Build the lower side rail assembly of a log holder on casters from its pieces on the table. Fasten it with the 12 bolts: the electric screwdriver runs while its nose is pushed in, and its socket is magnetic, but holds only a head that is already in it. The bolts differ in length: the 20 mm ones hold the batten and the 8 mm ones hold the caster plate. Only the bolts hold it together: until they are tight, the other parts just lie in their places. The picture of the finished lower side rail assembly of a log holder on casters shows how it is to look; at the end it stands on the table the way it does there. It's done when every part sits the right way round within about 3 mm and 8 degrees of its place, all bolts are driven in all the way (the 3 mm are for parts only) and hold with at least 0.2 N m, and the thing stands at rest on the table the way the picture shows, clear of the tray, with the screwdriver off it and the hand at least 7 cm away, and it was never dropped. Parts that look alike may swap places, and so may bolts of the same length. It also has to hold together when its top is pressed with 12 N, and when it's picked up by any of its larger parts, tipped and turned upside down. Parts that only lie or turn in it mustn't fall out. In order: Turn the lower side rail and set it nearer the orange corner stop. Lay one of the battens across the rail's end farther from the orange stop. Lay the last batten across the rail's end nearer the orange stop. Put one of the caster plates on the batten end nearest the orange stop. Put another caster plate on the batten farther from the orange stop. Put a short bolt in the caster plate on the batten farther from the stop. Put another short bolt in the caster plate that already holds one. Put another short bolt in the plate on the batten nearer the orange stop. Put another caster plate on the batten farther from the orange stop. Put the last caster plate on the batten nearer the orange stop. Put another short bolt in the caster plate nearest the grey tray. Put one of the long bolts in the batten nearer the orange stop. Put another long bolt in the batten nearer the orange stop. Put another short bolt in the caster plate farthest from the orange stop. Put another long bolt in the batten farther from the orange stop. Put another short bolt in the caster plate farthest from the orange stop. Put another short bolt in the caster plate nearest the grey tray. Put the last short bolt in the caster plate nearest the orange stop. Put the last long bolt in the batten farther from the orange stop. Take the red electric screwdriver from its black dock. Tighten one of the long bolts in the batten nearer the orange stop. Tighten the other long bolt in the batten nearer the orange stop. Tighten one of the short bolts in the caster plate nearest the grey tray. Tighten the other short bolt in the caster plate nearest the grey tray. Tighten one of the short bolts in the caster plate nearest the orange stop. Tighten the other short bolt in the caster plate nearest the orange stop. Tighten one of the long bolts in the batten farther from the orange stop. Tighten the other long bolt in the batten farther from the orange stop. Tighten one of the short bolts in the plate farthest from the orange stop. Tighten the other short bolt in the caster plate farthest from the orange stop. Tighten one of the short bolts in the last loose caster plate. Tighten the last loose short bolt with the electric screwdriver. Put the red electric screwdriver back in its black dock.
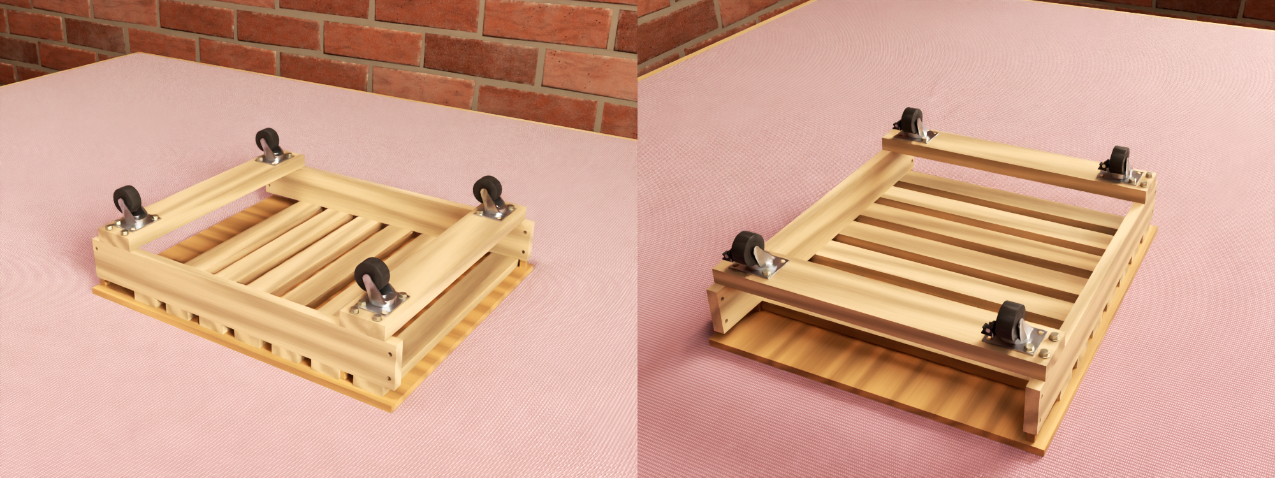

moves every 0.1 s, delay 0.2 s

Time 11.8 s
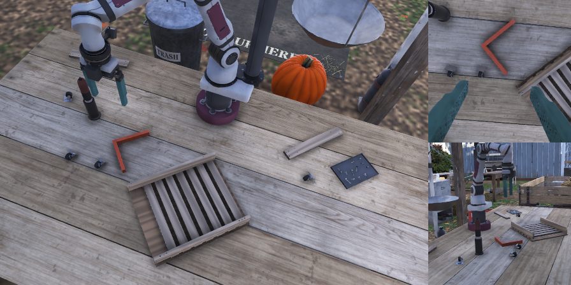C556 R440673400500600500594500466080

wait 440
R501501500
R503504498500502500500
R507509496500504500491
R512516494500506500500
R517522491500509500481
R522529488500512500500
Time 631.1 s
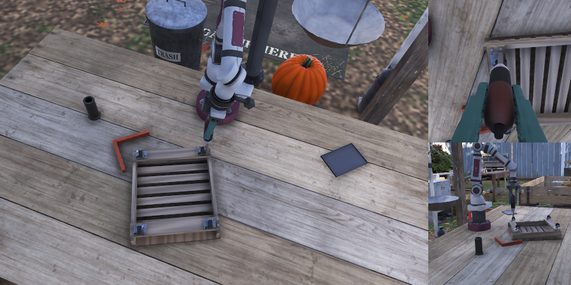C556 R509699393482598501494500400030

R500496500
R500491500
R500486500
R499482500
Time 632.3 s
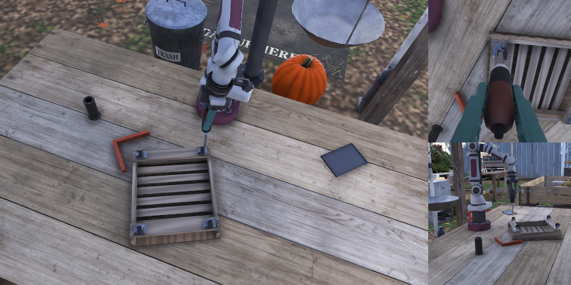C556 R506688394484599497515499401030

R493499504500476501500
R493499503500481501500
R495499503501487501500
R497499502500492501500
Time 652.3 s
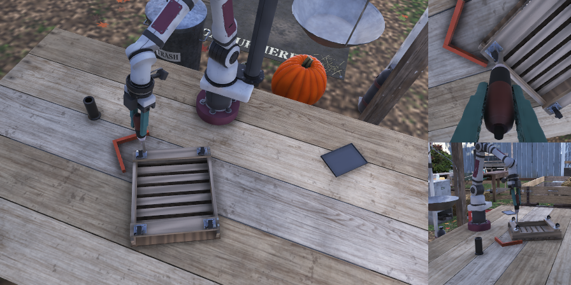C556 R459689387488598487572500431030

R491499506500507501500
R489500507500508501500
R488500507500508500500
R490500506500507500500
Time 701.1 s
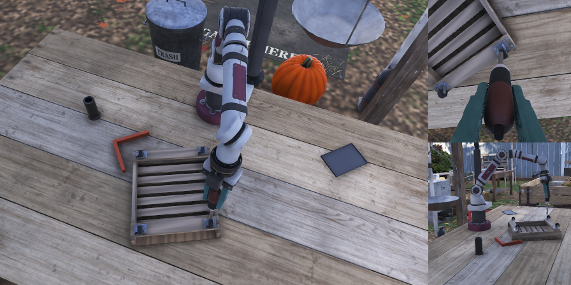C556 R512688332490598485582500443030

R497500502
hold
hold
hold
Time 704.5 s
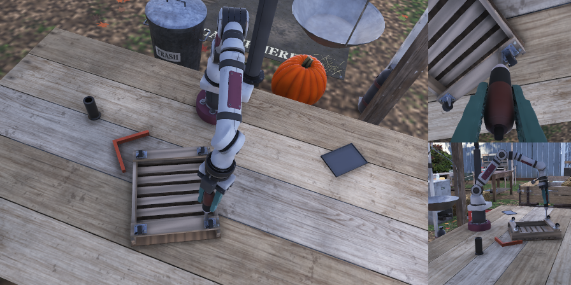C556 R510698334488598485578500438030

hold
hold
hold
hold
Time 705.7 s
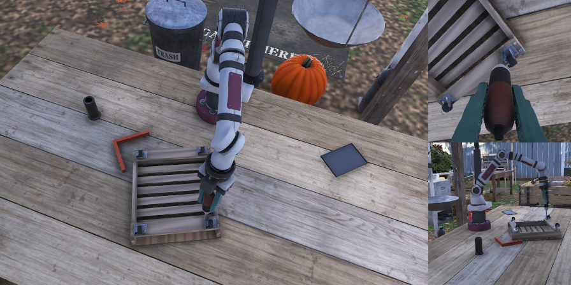C556 R510698334488598485578500438030

R500505501
hold
hold
hold
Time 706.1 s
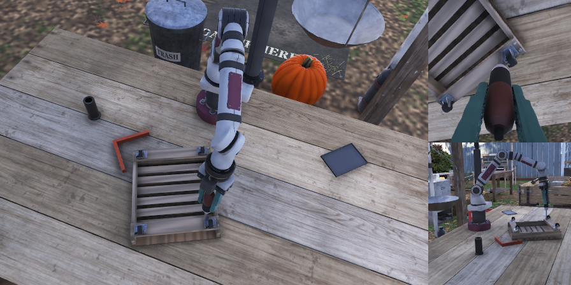C556 R510699334488598485578500438030

hold
hold
hold
hold
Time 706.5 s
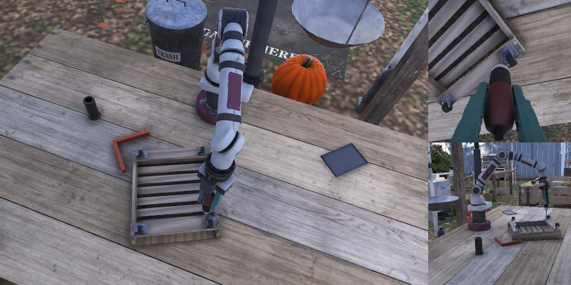C556 R510699334488598485578500438030

hold
hold
hold
hold
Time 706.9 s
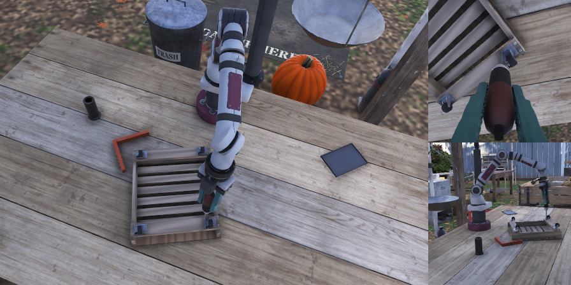C556 R510699334488598485578500438030

hold
hold
hold
hold
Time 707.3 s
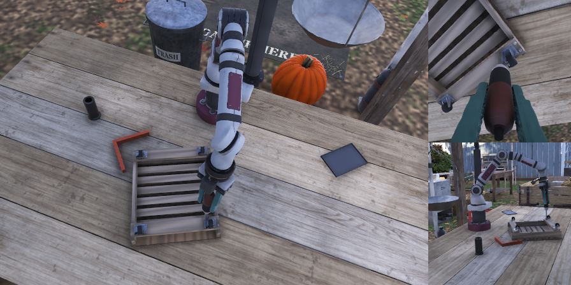C556 R510699334488598485578500438030

hold
hold
hold
hold
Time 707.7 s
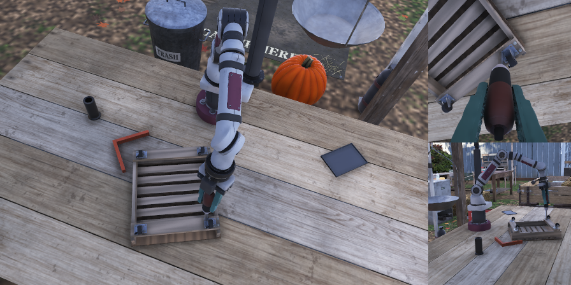C556 R510699334488598485578500438030

hold
hold
hold
hold
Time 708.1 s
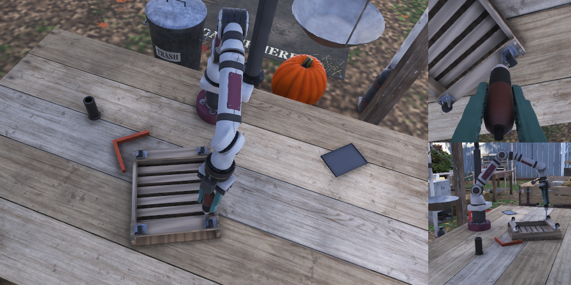C556 R510699334488598485578500438030

hold
hold
hold
hold
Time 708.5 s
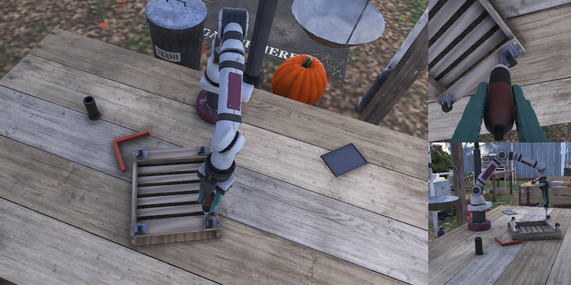C556 R510699334488598485578500438030

hold
hold
hold
hold
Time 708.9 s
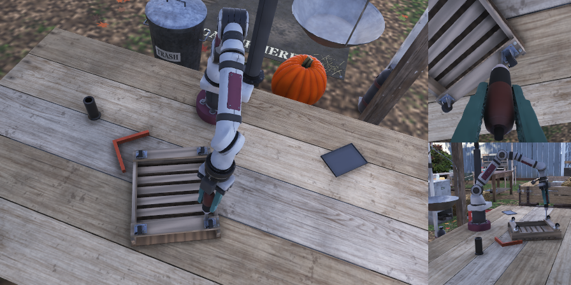C556 R510699334488598485578500438030

hold
hold
hold
hold
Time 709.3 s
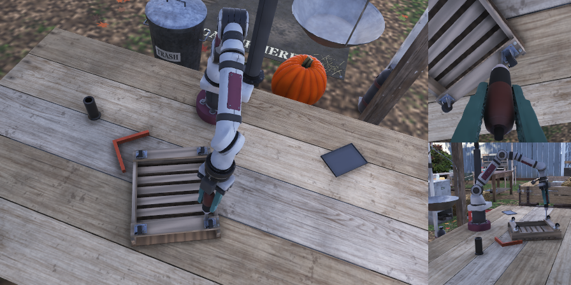C556 R510699334488598485578500438030

hold
hold
hold
hold
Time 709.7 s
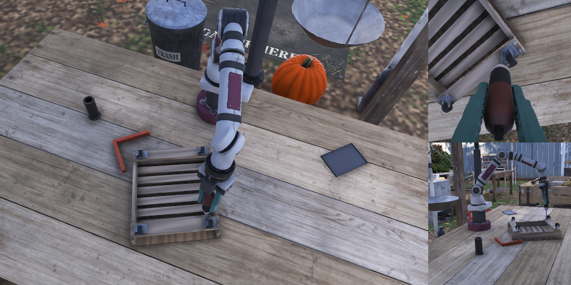C556 R510699334488598485578500438030

R500503501
R500502500
R500498500
R500494500
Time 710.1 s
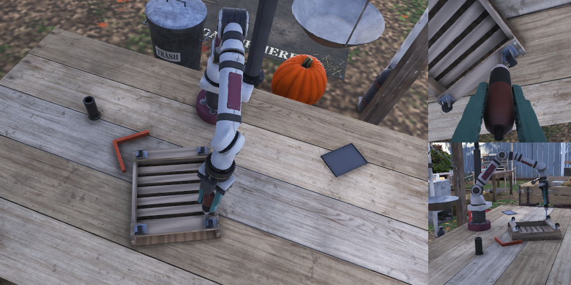C556 R510699334488598485578500438030

R498488499
R495481499501499499500
R488481498500498499500
R480484496500497500500
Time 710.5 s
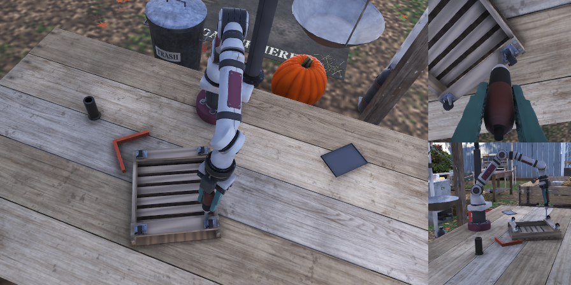C556 R509696334488598486578500438030

R471489495500495501500
R463494494500494501500
R458498492500493500500
R454499491500492500500
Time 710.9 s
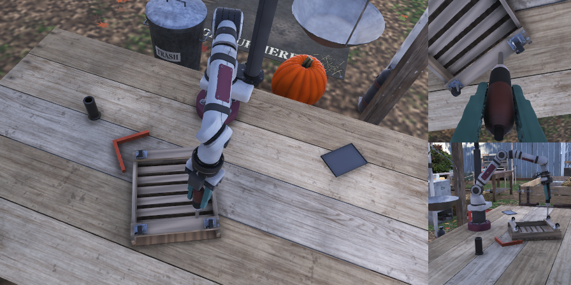C556 R501689332490598486581500442030

R454498491500492501500
R457498491499492501500
R463499492499493501500
R469499493499495501500
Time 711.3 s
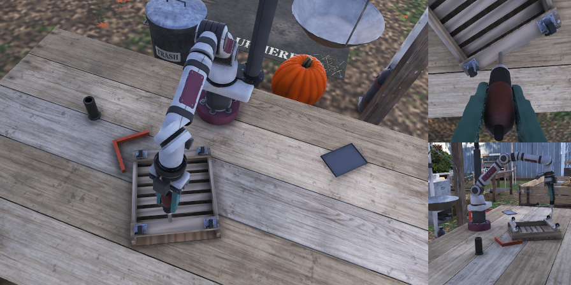C556 R482688328492599486588500452030

R478500495499497501500
R486500498499498501500
R493499499
R498499499
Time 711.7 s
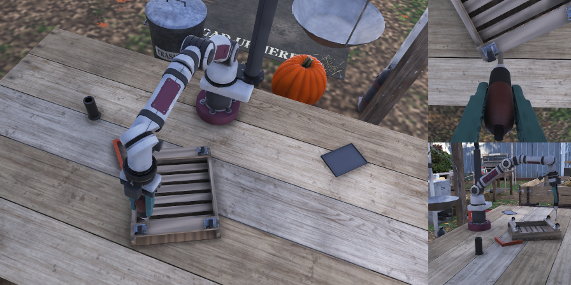C556 R469688325493598484591500459030

hold
hold
hold
hold
hold
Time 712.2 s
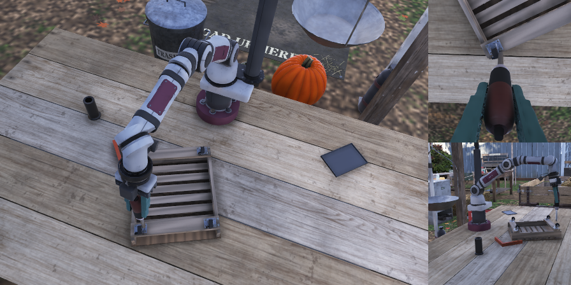C556 R467688324492598483592500460030

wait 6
R500503500
R500508500
R500512500
R500512500
R500511500
R500508500
